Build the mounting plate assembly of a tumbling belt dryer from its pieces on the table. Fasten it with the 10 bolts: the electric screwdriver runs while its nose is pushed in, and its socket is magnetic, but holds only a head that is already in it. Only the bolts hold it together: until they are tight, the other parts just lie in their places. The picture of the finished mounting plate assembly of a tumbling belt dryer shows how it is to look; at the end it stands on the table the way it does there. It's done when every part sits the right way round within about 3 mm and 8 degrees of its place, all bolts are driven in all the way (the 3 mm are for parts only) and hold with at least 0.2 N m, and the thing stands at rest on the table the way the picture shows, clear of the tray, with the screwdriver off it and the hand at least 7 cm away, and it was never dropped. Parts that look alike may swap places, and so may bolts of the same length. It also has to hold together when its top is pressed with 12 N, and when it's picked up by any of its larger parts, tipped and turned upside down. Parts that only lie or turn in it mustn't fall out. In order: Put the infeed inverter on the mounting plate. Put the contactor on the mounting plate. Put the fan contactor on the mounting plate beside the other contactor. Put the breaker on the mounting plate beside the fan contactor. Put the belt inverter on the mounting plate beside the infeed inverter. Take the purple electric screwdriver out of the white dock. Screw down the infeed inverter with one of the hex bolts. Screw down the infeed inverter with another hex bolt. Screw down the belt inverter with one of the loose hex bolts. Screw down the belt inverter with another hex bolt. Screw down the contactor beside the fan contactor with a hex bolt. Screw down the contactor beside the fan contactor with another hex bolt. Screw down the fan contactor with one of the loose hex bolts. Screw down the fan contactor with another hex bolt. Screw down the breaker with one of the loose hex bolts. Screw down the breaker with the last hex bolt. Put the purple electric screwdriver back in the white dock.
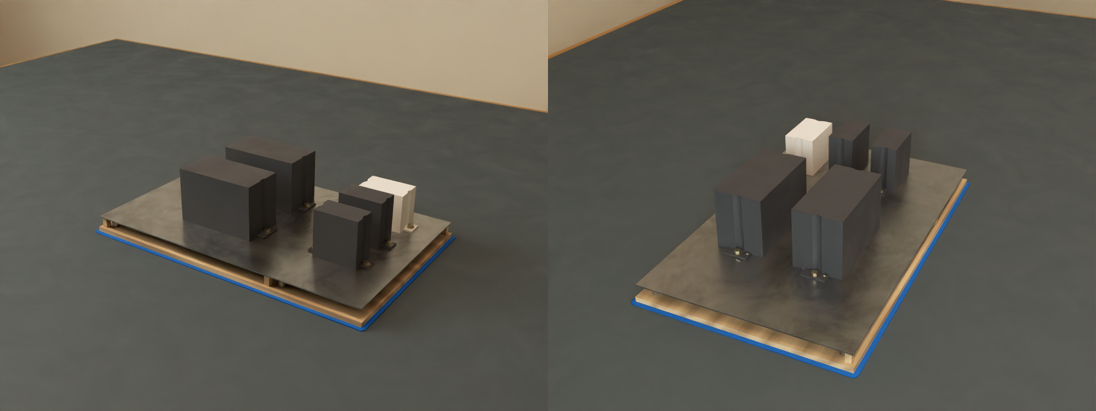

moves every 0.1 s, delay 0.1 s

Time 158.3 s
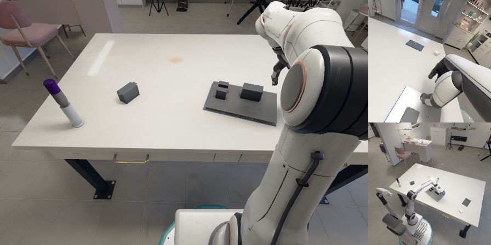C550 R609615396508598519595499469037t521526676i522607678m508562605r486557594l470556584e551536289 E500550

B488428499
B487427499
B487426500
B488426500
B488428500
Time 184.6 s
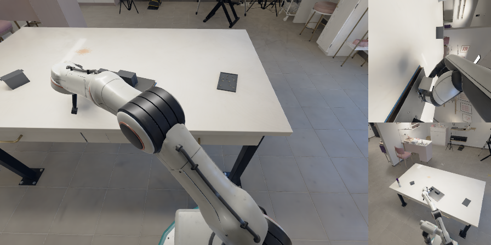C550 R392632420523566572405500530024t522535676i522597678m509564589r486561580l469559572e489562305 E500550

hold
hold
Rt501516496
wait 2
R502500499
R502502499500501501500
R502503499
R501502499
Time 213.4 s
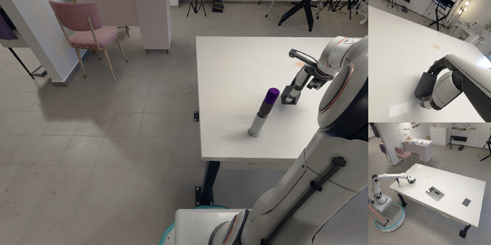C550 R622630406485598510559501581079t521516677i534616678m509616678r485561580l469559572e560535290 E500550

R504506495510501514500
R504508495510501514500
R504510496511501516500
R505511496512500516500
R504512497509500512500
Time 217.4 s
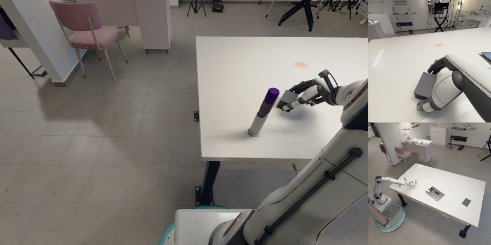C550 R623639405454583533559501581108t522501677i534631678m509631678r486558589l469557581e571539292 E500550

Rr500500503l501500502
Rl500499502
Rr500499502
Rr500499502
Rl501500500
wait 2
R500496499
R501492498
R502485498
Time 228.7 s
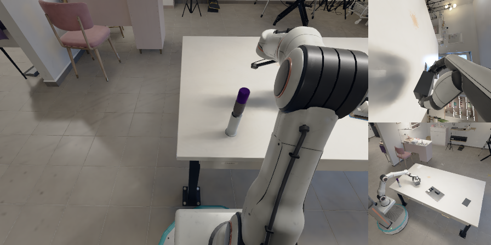C551 R631622398554573458571488570079t522515677i534616678m509616678r486561580l469559572e548545304 E500550

R553482485521512506500
R552486486521512505500
R553488485521512505500
R554489485521512505500
R553492485521512505500
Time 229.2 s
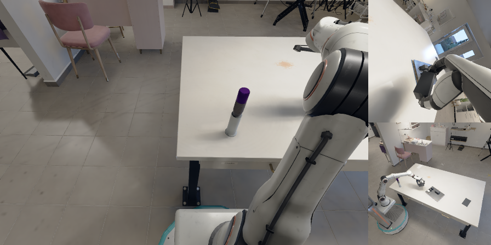C551 R659616392536591479587476544079t521515677i534616678m509616678r486561580l469559572e558545298 E500550

R554494484521513505500
R554496484521513506500
R553498484521513506500
R552501484521513505500
R551503484521513505500
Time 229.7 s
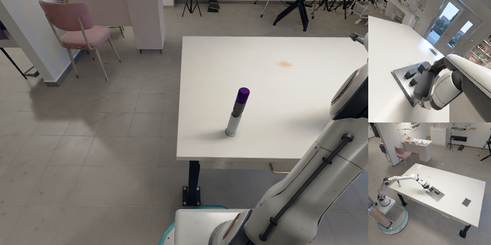C551 R687614386522597508597477512079t521515677i534615678m509616678r486561580l469559572e571549297 E500550

R552505483521513505500
R551507484521513505500m499483496
R550509484521513505500t503534495
R548511485519512504500
R540515488516510503500
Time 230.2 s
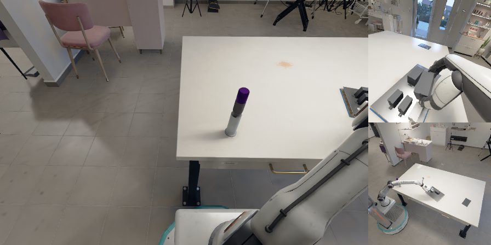C551 R717619379516589543598492479079t521515677i533615678m509616678r486561580l469559572e590561296 E500550

R530520491513508503500
R518521495508505501500
R507521497504503500500
R500518500
R498515501
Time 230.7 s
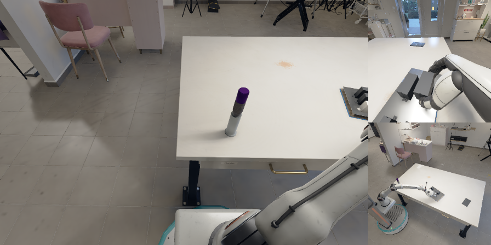C551 R729630376517582555595501469079t521515677i533615678m509616678r486561580l469559572e596568295 E500550

R498509501500500499500
R498505500
hold
R499499499
hold
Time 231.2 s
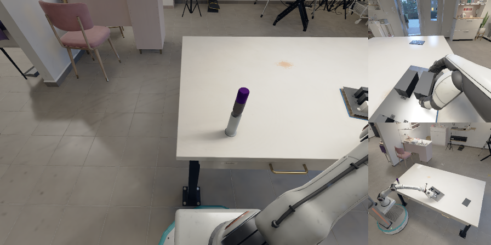C551 R729634376518582555595500469079t521515677i533615678m509616678r486561580l469559572e596568296 E500550

Rt504534495
hold
hold
hold
Rt503534495
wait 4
R498500499501500501500
R497502499502501501500
R498503498
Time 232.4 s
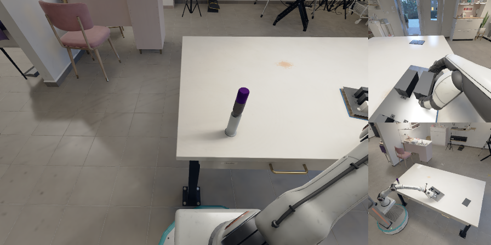C551 R729634376518582555595500469079t521515677i533615678m509616678r486561580l469559572e596568296 E500550

R498501499
R499500499
R499500500
hold
Rm499483497
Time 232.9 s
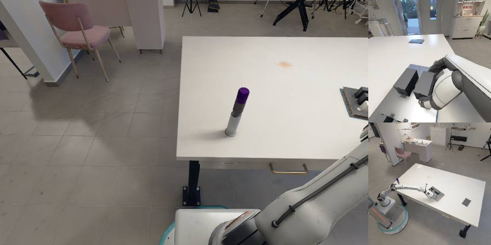C551 R728636376518581556595501468079t521515677i533615678m509616678r486561580l469559572e596568296 E500550

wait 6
Rt502534495
hold
hold
hold
R499498499
hold
R499498499501499500500
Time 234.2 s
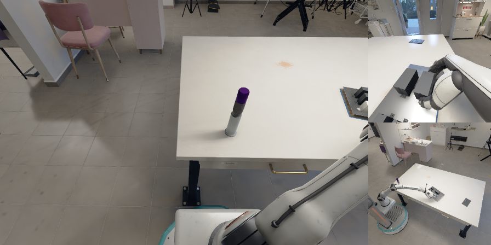C551 R728636376518581556595501468079t521515677i533615678m509616678r486561580l469559572e596568296 E500550

R499498499501498500500
R499498499500498501500i500483498
hold
hold
R498499500
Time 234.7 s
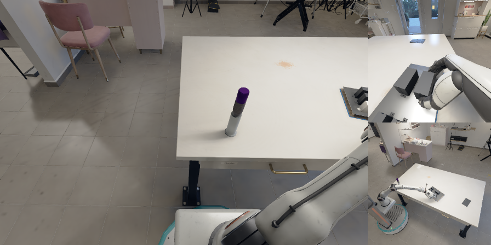C551 R728636376516581556595502470079t521515677i534615678m509616678r486561580l469559572e597568295 E500550

Rt503534495
Ri499483498
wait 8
R499500500t502531496i499485499m499484497
Rt501514499i500493500m500493499
Rt500499500i500501500m500501500
R499499500i500501500
Rt500499500i500502500m500502500
Rt500499500i500502500m500502500
Rt500497500i500504500m500504500r500500501l500500501
Rt500492500i500509500m500509500r500500504l500499502
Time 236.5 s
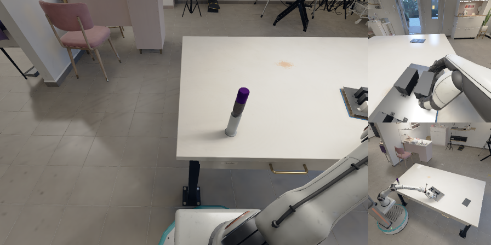C551 R728636376516581556595502470085t521512677i534619678m509619678r486562579l469559572e597568295 E500550

Rt500494500r500497508l501497507
Rr500498507l500498506
Rr500499507l500499507
Rr500498507l500499506
hold
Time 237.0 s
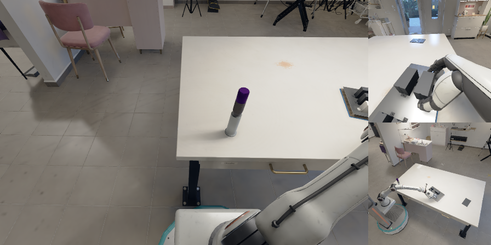C551 R728636376516581556595502470100t521506677i534627678m509627678r486559590l469557582e597568295 E500550

hold
hold
hold
hold
hold
hold
hold
hold
R499499499
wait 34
R499498499
R499495499
R499490499
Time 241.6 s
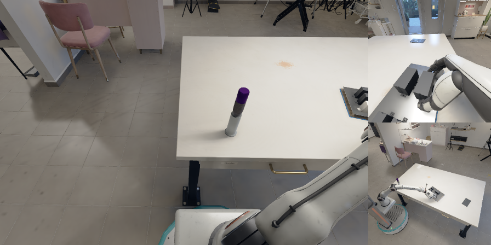C551 R728636376516581556595502470100t521506677i534627678m509627678r486557593l470556584e597568295 E500550

R499481499
R499473499
R499469499
R499470500
R499476500
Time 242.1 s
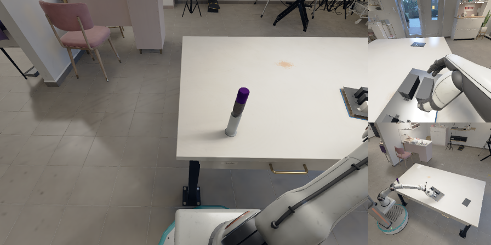C551 R728624376516581556595502470100t521506677i534627678m509627678r486557593l470556584e596566294 E500550

R498484500
R499492499
hold
hold
R499498500
hold
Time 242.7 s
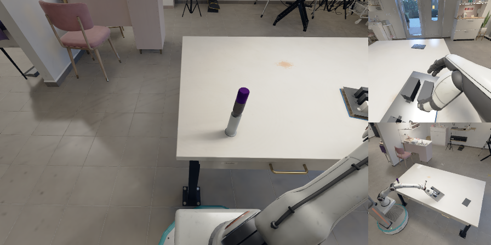C551 R728619376516581556595502470100t521506677i534627678m509627678r486557593l470556584e595566294 E500550

hold
hold
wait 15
R499493499
R499487499
R499484499
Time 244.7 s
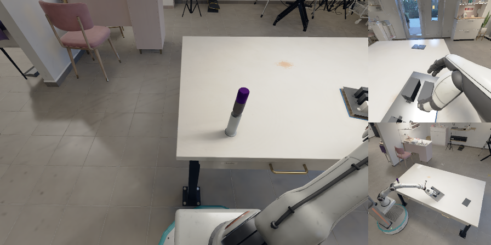C551 R728617376516581556595502470100t521506677i534627678m509627678r486557593l470556584e595566294 E500550

R499486500
R499491500
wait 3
R499498499
hold
Rt519511502i499499498m500499499r500500501
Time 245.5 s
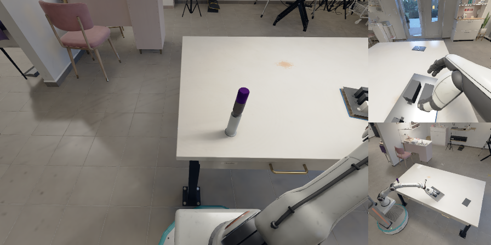C551 R728612376516581556595502470100t521506677i534627678m509627678r486557593l470556584e595566294 E500550

Rt559544493i499490490m499497494r499502512l500500505
Rt577580470i499491482m498496489r498513532l495506516
Rt554605444i499488477m498494483r496538548l490521535
Rt514590442i500493482m499499489r494547542l488531536
Rt491553463i500500490m499500494r497538523l490533526
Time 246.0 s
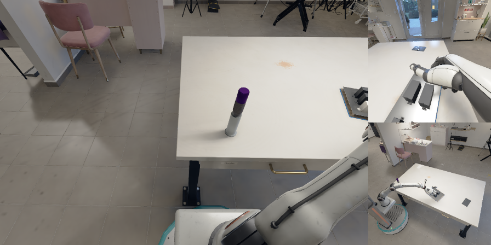C551 R728612376516581556595502470000t604614628i532611653m507620661r480590643l463574618e595566294 E500550

Rt493517487i500503496m500499497r501519507l492518509
Rt493505498i500503498m500498497r501509502l496510504
Rt497503499l498505502
hold
R496499500499499499500
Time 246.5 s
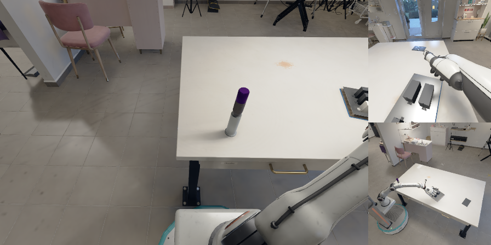C551 R728612376516581556595502470000t592636613i533614649m507619658r481611650l455597630e595566294 E500550

R491499500498499499500t499500500
R481498501496498498500
R470498503493496497500
R459498504490495496500
R451498505487494496500
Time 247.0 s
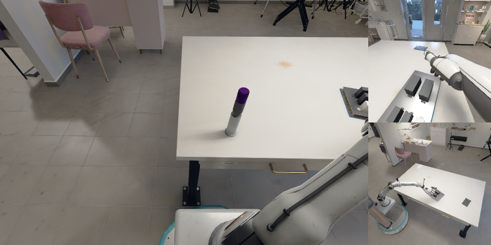C551 R719613377517585550597496475000t591636613i533614649m507619658r481612650l455597630e589559293 E500550

R447498506485494495500
R444499506485493495500
R443499506485493496500
R443499505484493496500
R443500506484493496500
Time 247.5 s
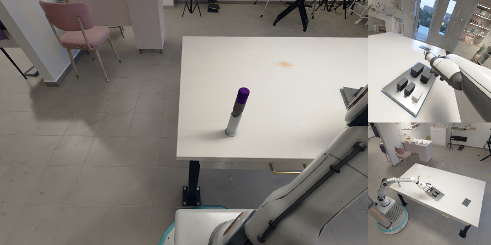C551 R690612379522593530597480489000t591636613i533614649m507619658r481612650l455597630e570545290 E500550

R444500506485493496500
R444500506485493497500
R442500507484493497500
R444500506484493496500
R442500506485493496500
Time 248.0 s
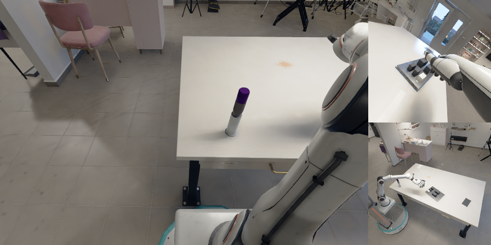C551 R660613381529595506595470508000t591636613i533614649m507619658r481612650l455597630e555539286 E500550

R444501505485493497500
R443501505484493497500
R443501506484494496500
R442501506485494496500
R443502506485493497500
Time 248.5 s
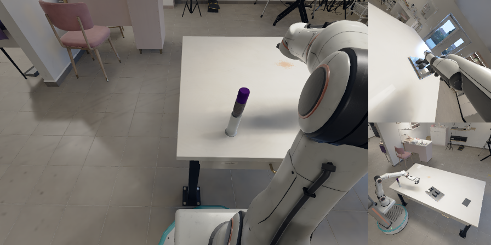C551 R630613383540591485589466529000t591636613i533614649m507619658r481612650l455597630e545536284 E500550

R443502505484493497500
R444503505484494496500
R443503505484494496500
R442502504484494496500
R444502504485494496500
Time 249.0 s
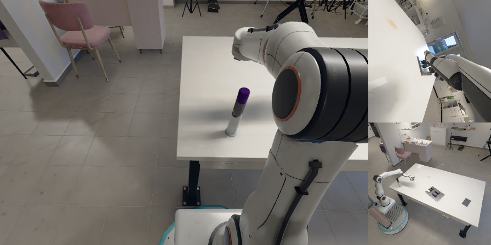C551 R600613385551579468581468549000t591636613i533614649m507619658r481612650l455597630e538537287 E500550

R442502505485494496500
R443502505484494497500
R442503505484494497500
R443503505485494496500
R444503505485494496500
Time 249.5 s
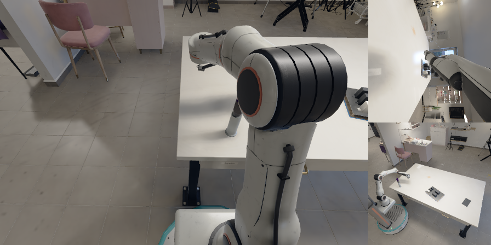C551 R570616387563563456571476567000t591636613i533614649m507619658r481612650l455597630e529542294 E500550

R444503504484494496500
R443504504484494495500
R444504503485495495500
R443504502485495496500
R446503501485495496500
